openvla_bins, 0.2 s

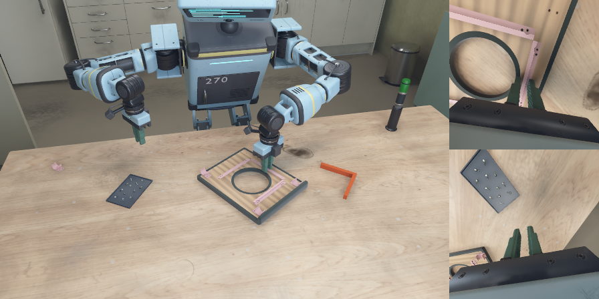R -304 -36 1289, 1 80 60, -69 -43 59, 15. L 154 64 1308, 1 80 61, 72 -42 54, 15. Base. Camera 876, -1 -80 -60

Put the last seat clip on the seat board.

127 128 128 128 126 127 35 128 127 128 128 128 128 49 128 128 128
